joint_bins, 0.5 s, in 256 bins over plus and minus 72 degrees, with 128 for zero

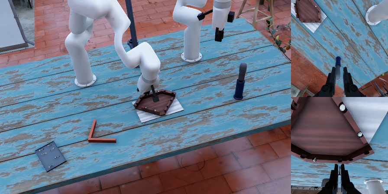R joints 58 20 -22 117 21 68 16, 364 -37 84, -41 -4 -91, 14 -99 -2, 6. L joints 54 -40 -37 125 -23 89 74, 390 328 338, 1 0 -100, -76 65 0, 17. Camera 1536 -288 1113, -73 15 -67, 27 96 -7

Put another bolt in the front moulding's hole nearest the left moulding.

127 130 129 128 129 126 127 0 128 128 128 128 128 128 128 50
